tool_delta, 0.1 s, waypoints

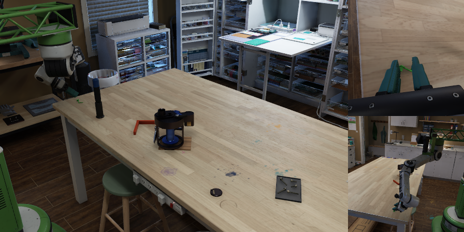R -634 847 2048, 76 64 12, 50 -46 -73, 26. Base. Camera 896, -1 44 90, 100 2 0

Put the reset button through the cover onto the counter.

R501502499494510531500 B499500500
